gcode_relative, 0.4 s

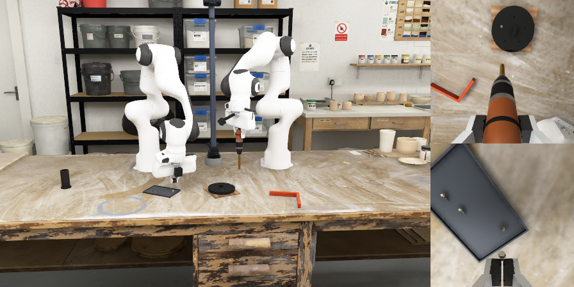R 449 -206 66, -17 -9 -98, -43 90 0, 2. L 434 94 272, 0 0 -100, -91 -41 0, 32. Camera 2013 -113 618, -97 6 -24, 6 100 0

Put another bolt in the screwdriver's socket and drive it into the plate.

T1 G91 G1 X3.8 Y11.1 Z0.8 A-1.6 B5.1 C-23.2 S0.3
T2 G91 G1 X0.0 Y0.0 Z0.0 A0.0 B0.0 C0.0 S0.0
